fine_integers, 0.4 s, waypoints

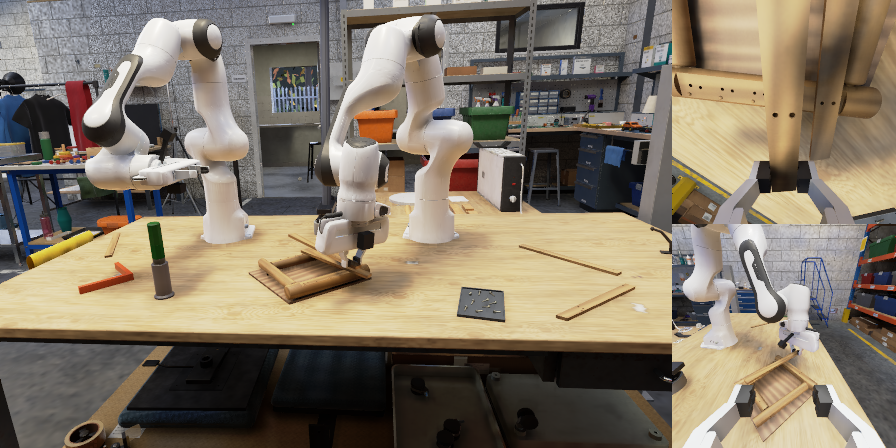R 450 -258 295, 1 100 -1, 100 -1 0, 50. L 510 123 84, 0 -10 -100, -71 70 -7, 20. Camera 1460 198 436, -96 -11 -26, -10 99 -4
44976,-25812,29525,-12191,-12075,-12081,5048,50970,12347,8366,11934,-28577,1405,2047

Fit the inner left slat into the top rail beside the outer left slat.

44975,-25829,29525,-12183,-12076,-12087,5048,51149,12777,7439,11448,-29245,77,0
